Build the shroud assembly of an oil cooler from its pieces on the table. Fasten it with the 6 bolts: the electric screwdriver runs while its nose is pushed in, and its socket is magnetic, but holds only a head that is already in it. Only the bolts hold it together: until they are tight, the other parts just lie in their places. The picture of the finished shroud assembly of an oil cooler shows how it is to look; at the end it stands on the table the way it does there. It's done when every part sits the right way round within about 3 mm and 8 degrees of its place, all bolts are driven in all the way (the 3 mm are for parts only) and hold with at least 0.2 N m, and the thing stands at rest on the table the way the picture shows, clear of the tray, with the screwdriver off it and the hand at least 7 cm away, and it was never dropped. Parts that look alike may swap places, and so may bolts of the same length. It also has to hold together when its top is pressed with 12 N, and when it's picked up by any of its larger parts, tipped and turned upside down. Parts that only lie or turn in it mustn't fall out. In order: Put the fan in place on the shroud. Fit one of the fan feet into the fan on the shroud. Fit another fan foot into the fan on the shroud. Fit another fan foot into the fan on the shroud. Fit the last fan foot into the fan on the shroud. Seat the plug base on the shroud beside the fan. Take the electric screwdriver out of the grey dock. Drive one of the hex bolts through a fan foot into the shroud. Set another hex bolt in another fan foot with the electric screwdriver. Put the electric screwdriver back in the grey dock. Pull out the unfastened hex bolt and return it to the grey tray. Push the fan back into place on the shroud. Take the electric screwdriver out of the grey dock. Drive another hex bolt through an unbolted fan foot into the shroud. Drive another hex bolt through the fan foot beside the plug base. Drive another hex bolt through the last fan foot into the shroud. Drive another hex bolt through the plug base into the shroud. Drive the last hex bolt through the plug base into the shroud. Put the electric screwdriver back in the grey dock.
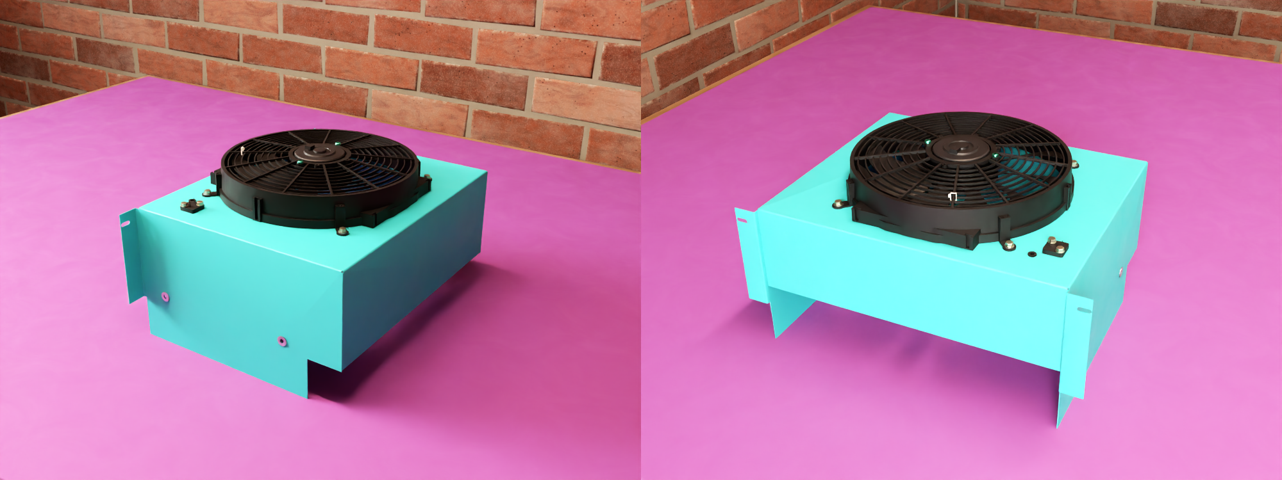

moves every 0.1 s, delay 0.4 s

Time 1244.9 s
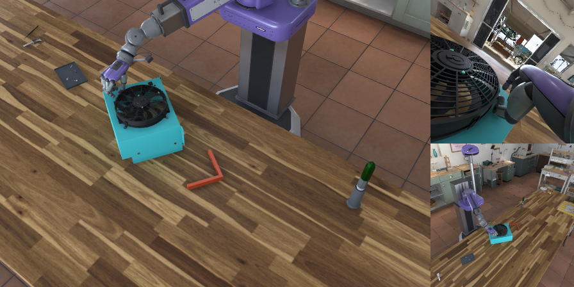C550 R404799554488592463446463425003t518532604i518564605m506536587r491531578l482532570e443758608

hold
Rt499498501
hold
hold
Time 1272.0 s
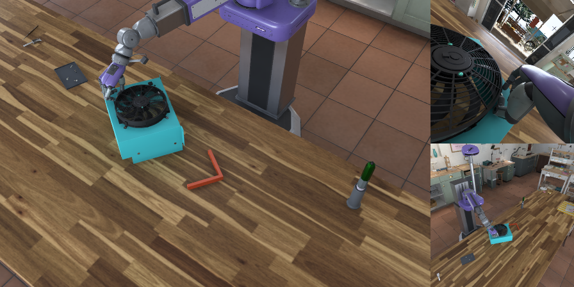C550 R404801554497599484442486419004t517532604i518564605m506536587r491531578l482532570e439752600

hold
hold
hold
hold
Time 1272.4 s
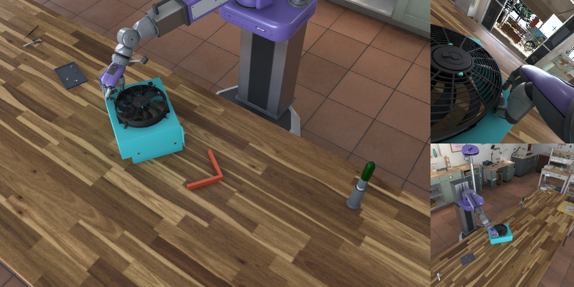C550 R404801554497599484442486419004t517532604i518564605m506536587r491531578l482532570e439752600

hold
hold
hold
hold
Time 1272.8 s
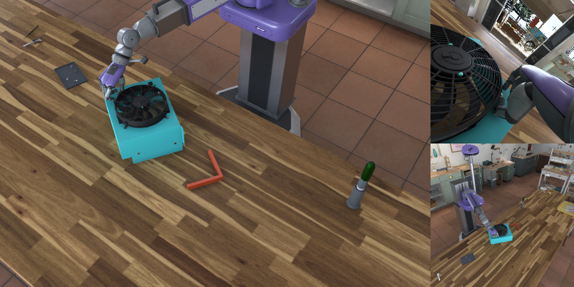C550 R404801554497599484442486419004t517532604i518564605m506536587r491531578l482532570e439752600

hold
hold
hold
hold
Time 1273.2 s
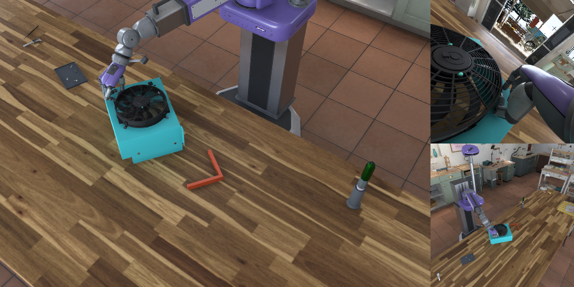C550 R404801554497599484442486419004t517532604i518564605m506536587r491531578l482532570e439752600

hold
R500499500
R499499499
R499499498
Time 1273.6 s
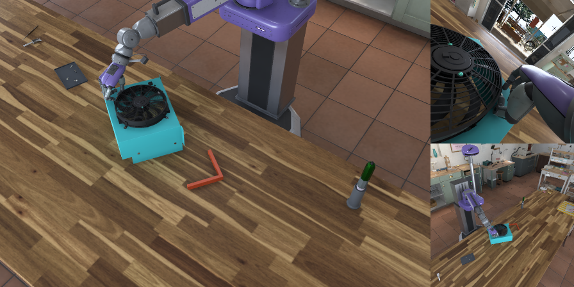C550 R404801554497599484442486419004t517532604i518564605m506536587r491531578l482532570e439752600

hold
hold
hold
hold
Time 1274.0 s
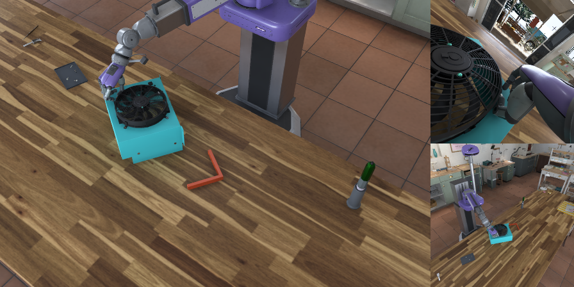C550 R404801553497599484442486419004t517532604i518564605m506536587r491531578l482532570e439752600

hold
hold
hold
hold
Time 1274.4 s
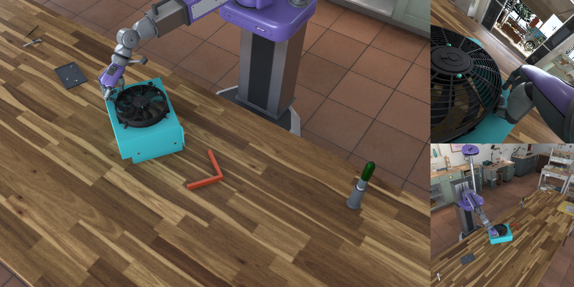C550 R404801553497599484442486419004t517532604i518564605m506536587r491531578l482532570e439752599

hold
R500499500
R500499499
hold
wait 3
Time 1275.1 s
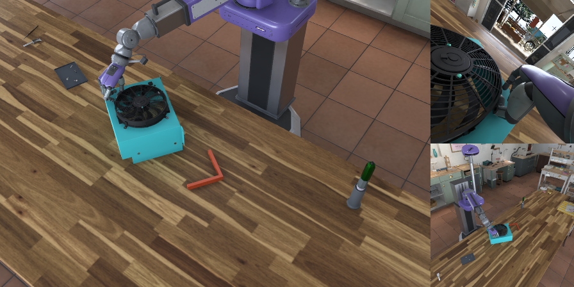C550 R404801553497599484442486419004t517532604i518564605m506536587r491531578l482532570e439752599

hold
hold
R500499500
hold
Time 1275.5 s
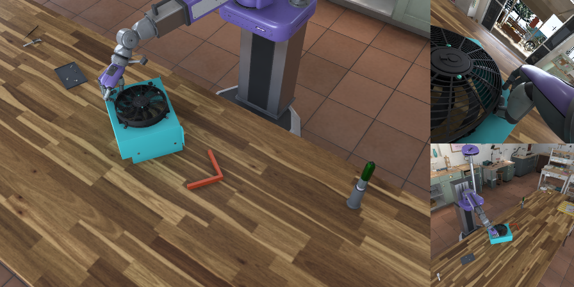C550 R404801553497599484442486419004t517532604i518564605m506536587r491531578l482532570e439752599

hold
hold
hold
hold
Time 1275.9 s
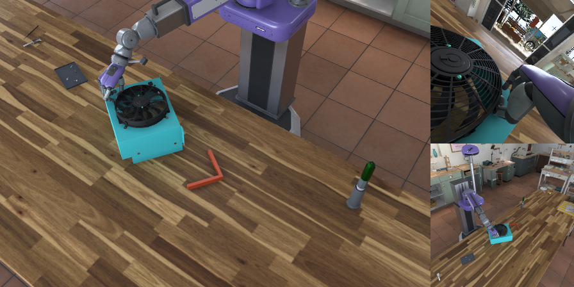C550 R404801552497599484442486419004t517531604i518564605m506536587r491531578l482532570e439752599

hold
hold
R499499500
Rt501501501
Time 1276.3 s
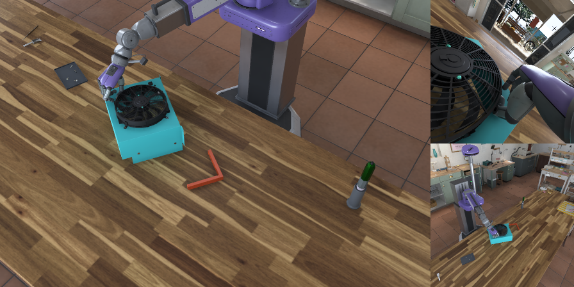C550 R404801552497599484442486419004t517531604i518564605m506536587r491531578l482532570e439752599

hold
R500500500
Rt500501500
hold
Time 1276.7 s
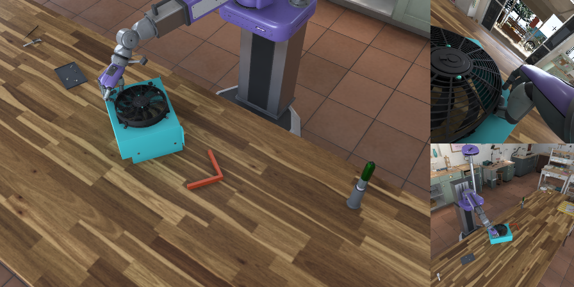C550 R403801552497599484442486419004t517531604i518564605m506536587r491531578l482532570e438752599

hold
hold
Rt500502499
hold
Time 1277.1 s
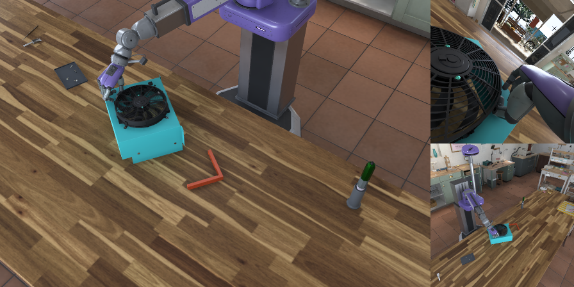C550 R403800552497599484442486419004t518531604i518564605m506536587r491531578l482532570e438752599

hold
hold
hold
hold
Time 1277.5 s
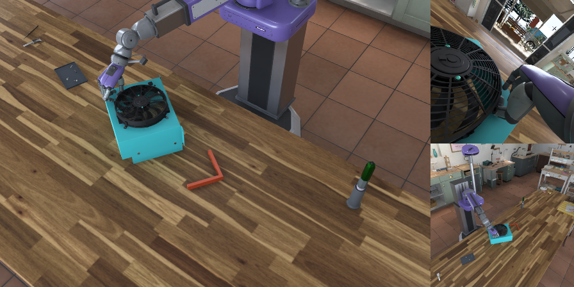C550 R403801552497599484442486419004t518531604i518564605m506536587r491531578l482532570e438752599

Rt500502500
hold
hold
hold
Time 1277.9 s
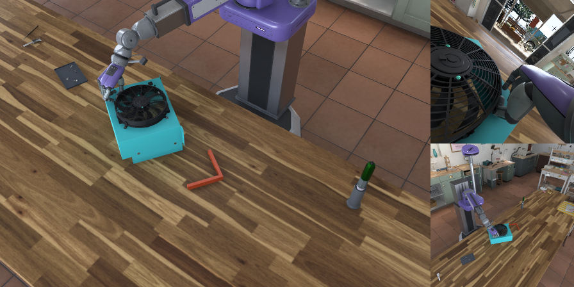C550 R403801552497599484442486419004t518531604i518564605m506536587r491531578l482532570e438752599

hold
hold
hold
Rt500503499
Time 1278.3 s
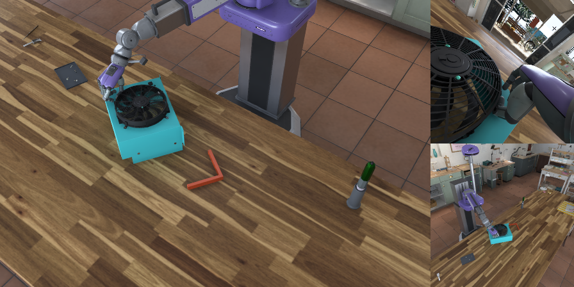C550 R403801552497599484442486419004t517531604i518564605m506536587r491531578l482532570e438752599

hold
hold
hold
hold
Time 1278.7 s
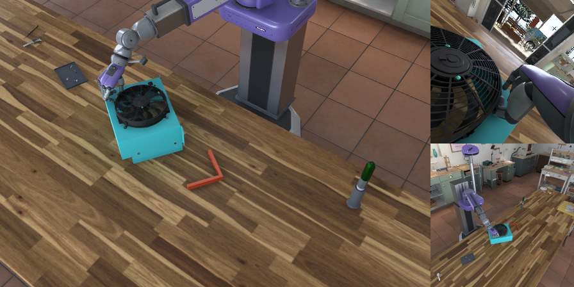C550 R403801552497599484442486419004t517531604i518564605m506536587r491531578l482532570e438752599

hold
hold
hold
hold
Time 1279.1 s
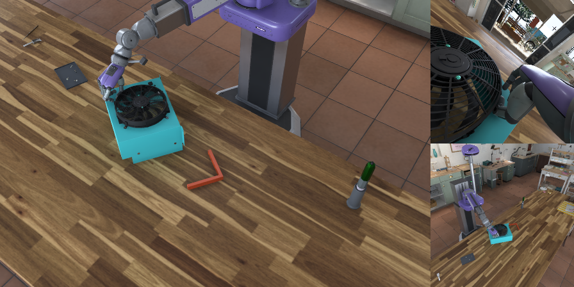C550 R403801552497599484442486419004t517531604i518564605m506536587r491531578l482532570e438752599

hold
hold
hold
hold
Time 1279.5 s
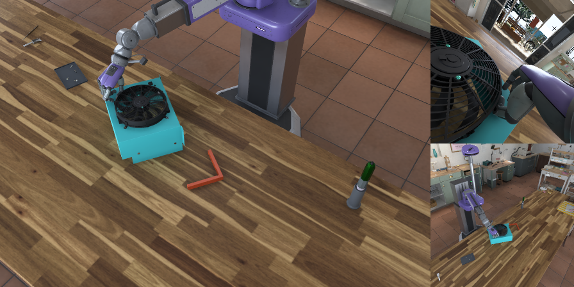C550 R403801552497599484442486419004t517531604i518564605m506536587r491531578l482532570e438752599

hold
Rt501503500
hold
hold
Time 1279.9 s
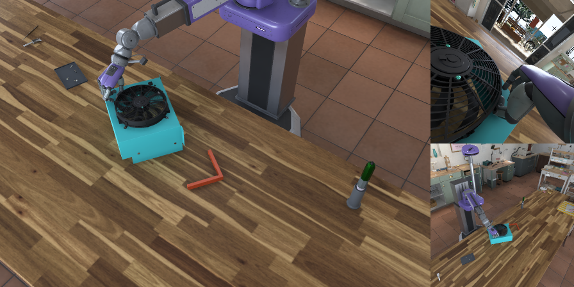C550 R403801552497599484442486419004t517531604i518564605m506536587r491531578l482532570e438752599

R499499499
hold
Rt500503499
hold
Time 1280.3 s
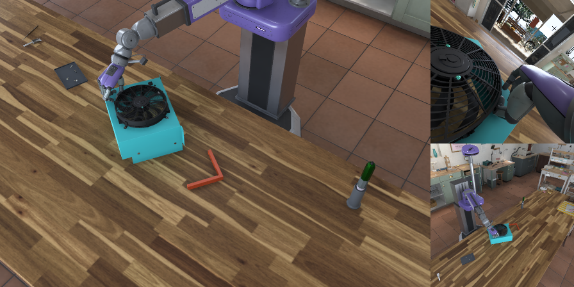C550 R403801552497599484442486419004t518532604i518564605m506536587r491531578l482532570e438752599

Rt500503498
hold
hold
Rt500504498
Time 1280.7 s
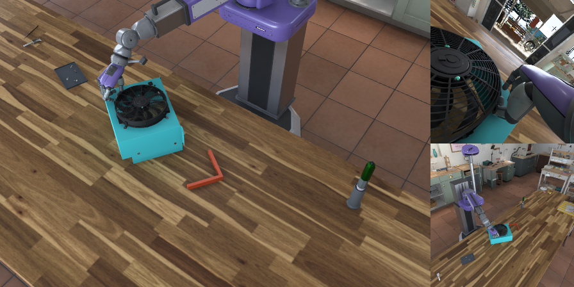C550 R403800552497599484443486419004t518531605i518564605m506536587r491531578l482532570e438752599

R499499499
R499498499
hold
hold
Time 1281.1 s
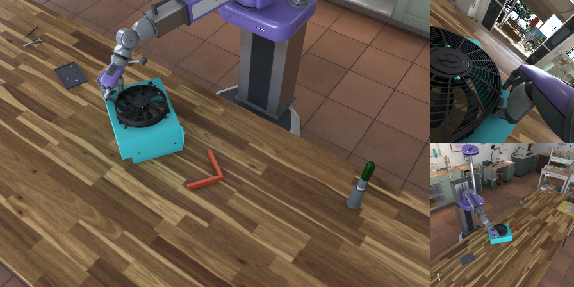C550 R403800552497599484443486419005t518531604i518564605m506536587r491531578l482532570e438752599

R499498500t500505497
hold
hold
hold
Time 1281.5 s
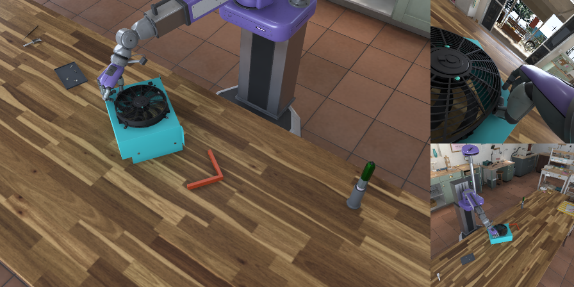C550 R403800552497599484443486419005t518530605i518564605m506536587r491531578l482532570e438752599

Rt500506497
R499497500
Rt500506496
hold
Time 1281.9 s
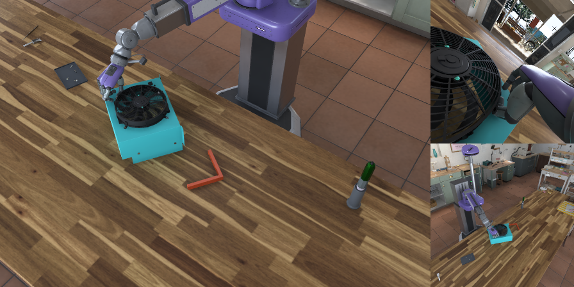C550 R403800552497599484443486419005t518531605i518564605m506536587r491531578l482532570e438752599

Rt499506496
hold
Rt499506496
hold
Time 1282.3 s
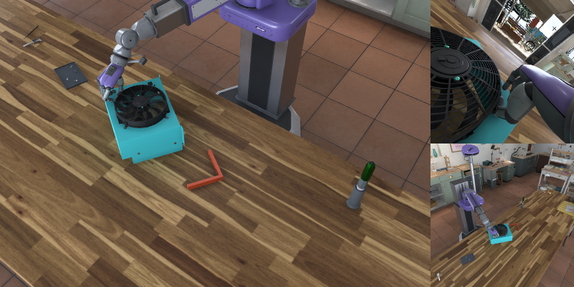C550 R403800552497599484443486419005t518531605i518564605m506536587r491531578l482532570e438752599

Rt500506495
R499496500
hold
hold
hold
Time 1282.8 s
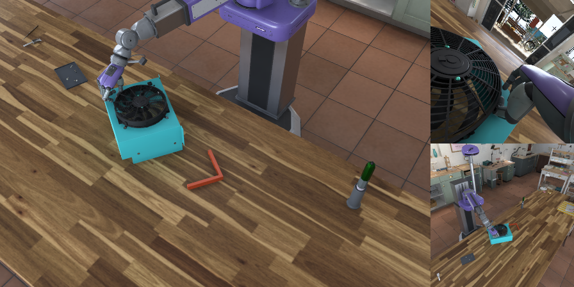C550 R403800552497599484443486419004t518531604i518564605m506536587r491531578l482532570e438752599

Rt500501500
Rt500496503
hold
hold
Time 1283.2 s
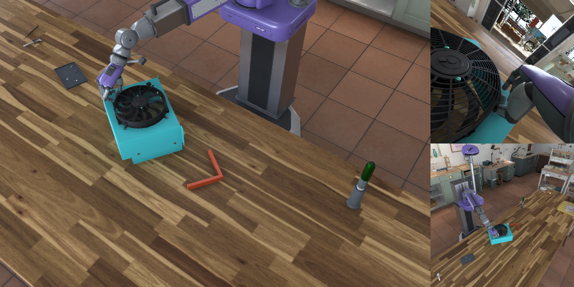C550 R403800552497599484442485420000t517536600i518564605m506536587r491531578l482532570e438751598

Rt500498501
Rt500499501
hold
hold
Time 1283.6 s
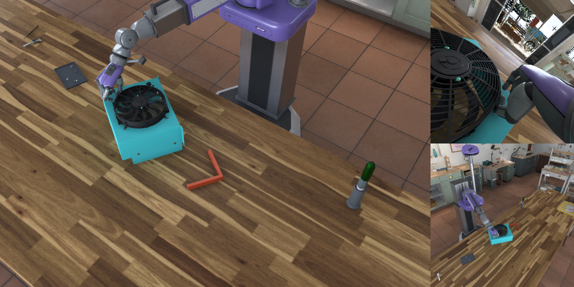C550 R403800552497599484442486419003t517533603i518564605m506536587r491531578l482532570e438751598

hold
hold
hold
hold
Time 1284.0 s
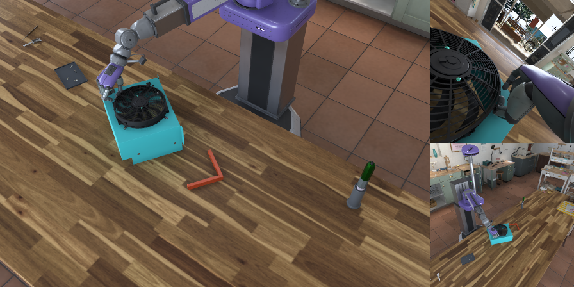C550 R403800552497599484442486419004t518532604i518564605m506536587r491531578l482532570e438751598

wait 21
R501498501t500497500i500502500
R501496502
R501495504
R501496506
R500496508
R499497508
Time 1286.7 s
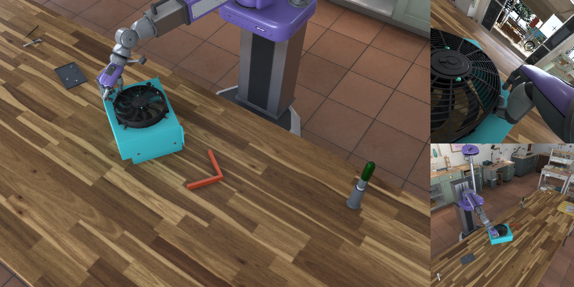C550 R403799552497599484442486419006t518530604i518566605m506536587r491531578l482532570e438751599

R499498507
hold
hold
hold
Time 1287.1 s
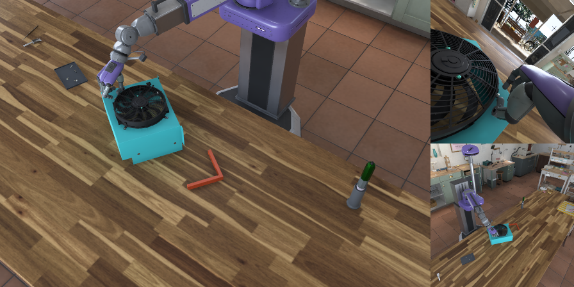C550 R403798555497599484442485420007t518529604i518566605m506536587r491531578l482532570e438750601

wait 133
R501500500t500501500
R502501497500499501500t500503499i500497499m500499499r500500499
R502503496t500505498i500495498m500498496r501499496l501500497
R502503495499499501500t500506497i501493497l501499496
R501503496t501506498m500498496r500499496l502499496
R501503498499499500500t500498502i500503502m500502503r500501503l499501503
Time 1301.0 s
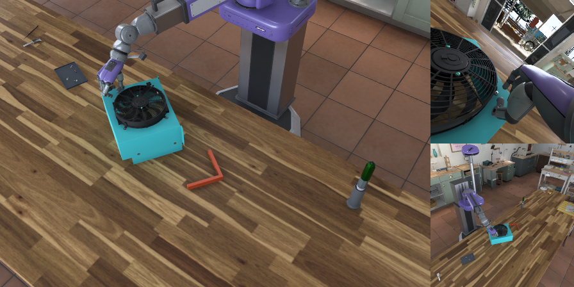C550 R403798555497599484443486419007t518529604i518566605m506536587r491531578l482532570e438750601

R500502499r500501503
R500502500i499504502m500502504r500501503
R499501500
hold
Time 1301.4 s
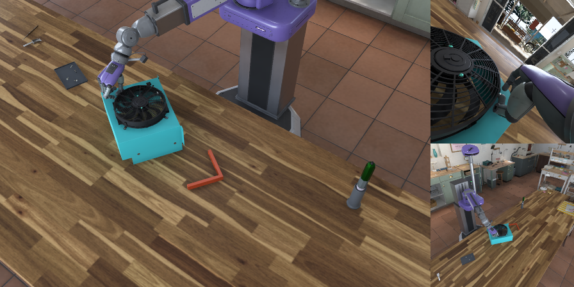C550 R403800553496599484444484419000t518536601i519559602m506534582r492530574l484531566e439752600

hold
hold
hold
hold
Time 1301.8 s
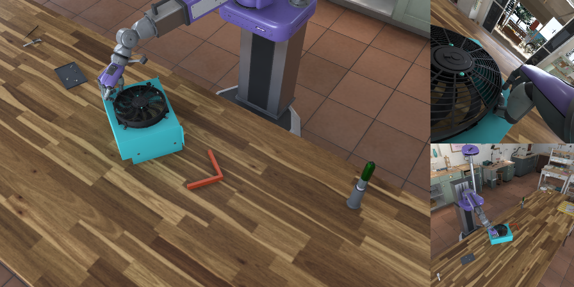C550 R403800553496599483444484418003t518532604i518564605m506536587r492532577l482533571e438752600

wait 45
R500500500
R499500498
R498500497
hold
hold
hold
hold
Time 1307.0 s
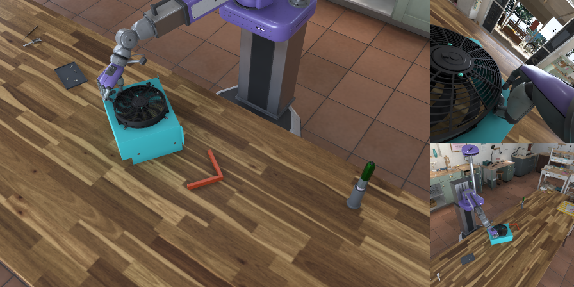C550 R402801552496599483444484418004t518532604i518564605m506536587r492532578l482533571e437752599

hold
hold
hold
hold
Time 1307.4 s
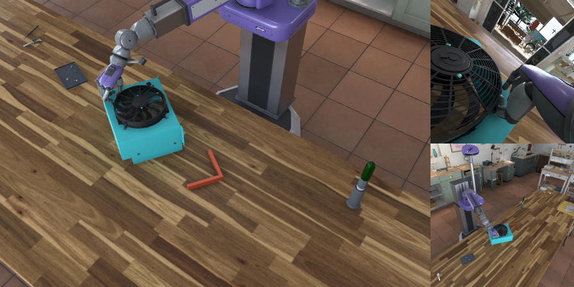C550 R402801552496599483444484418004t518532604i518564605m506536587r492532578l482533571e437752599

hold
R500499500
hold
R500499500
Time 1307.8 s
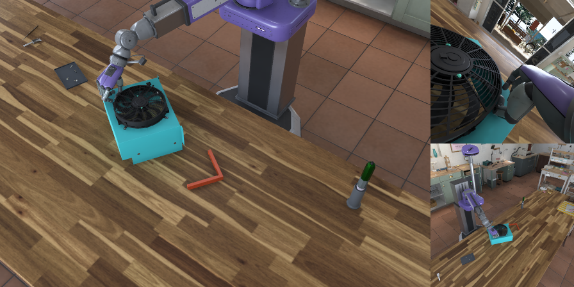C550 R402801552496599483444484418004t518532604i518564605m506536587r492532578l482533571e437752599

hold
hold
hold
hold
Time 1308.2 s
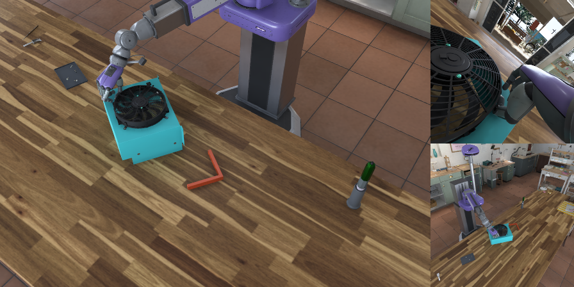C550 R402801552496599483444484418004t518531604i518564605m506536587r492532578l482533571e437752599

R500499500
hold
R499500499
hold
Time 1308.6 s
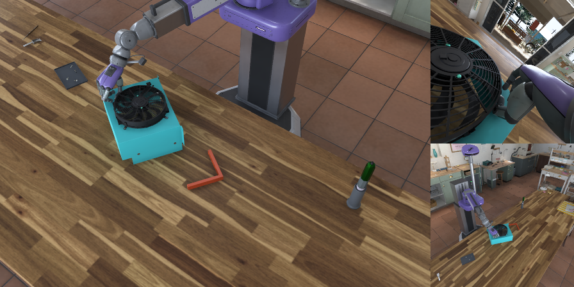C550 R402801552496599483444484418004t518531604i518564605m506536587r492532578l482533571e437752599

R500500500t499500499
hold
hold
Rt500501500
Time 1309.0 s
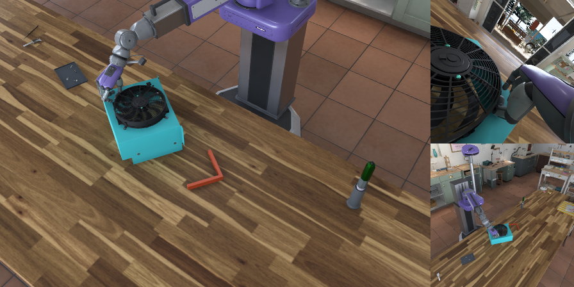C550 R402801551496599483444484418004t518531604i518564605m506536587r492532578l482533571e437752598

hold
R499499500
hold
hold
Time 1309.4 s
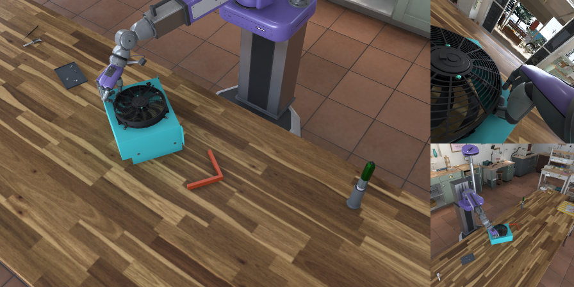C550 R402801551496599483444484418004t517531604i518564605m506536587r492532578l482533571e437752598

hold
Rt499502499
hold
hold
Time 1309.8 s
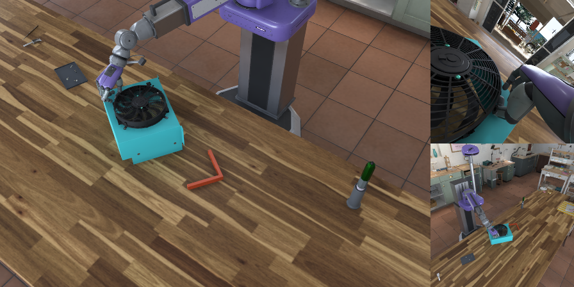C550 R402801551496599483444484418004t518531604i518564605m506536587r492532578l482533571e437752598

hold
Rt500502499
hold
hold
